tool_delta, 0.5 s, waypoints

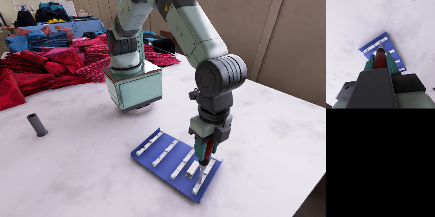R 107 357 295, 0 100 0, -86 0 -51, 35. Camera 553, -2 58 82, 100 3 0

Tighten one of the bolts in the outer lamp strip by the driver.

R500500504500500500490
